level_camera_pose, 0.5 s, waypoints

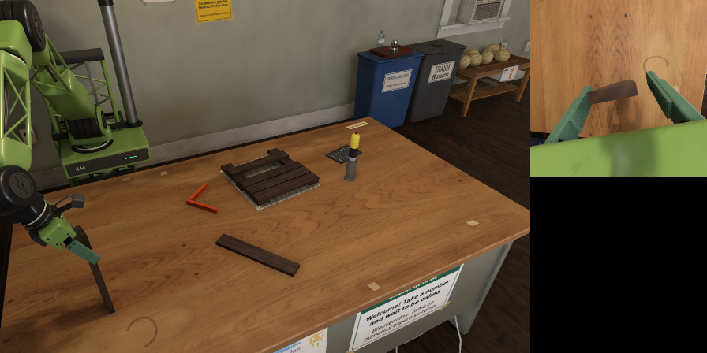R -439 644 653, 32 90 29, 66 0 -75, 88. Base. Camera 876, 0 56 83, 100 1 0
R390661413532590529566500425088 B500500500

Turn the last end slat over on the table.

R390659413559561553566500425088
